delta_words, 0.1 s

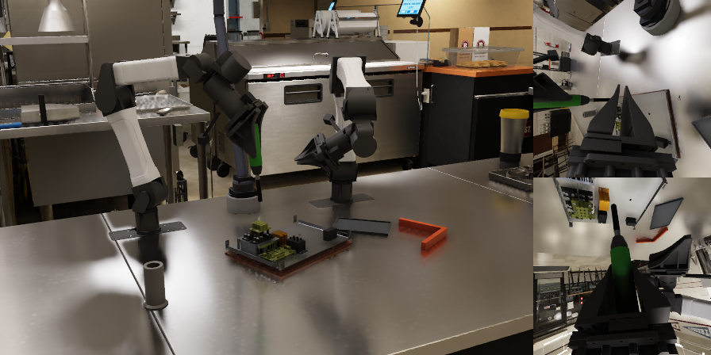R -35 312 1368, 67 71 -21, 32 -2 95, 30. L 80 359 1482, -84 53 9, 54 82 19, 9. Camera 1307, 0 26 96, 100 2 0

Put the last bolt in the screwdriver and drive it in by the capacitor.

R left 20 up 33 away 13 ccw 1 tipright 3 close 10 L left 1 up 4 near 10 tipnear 12 cw 8 tipright 3
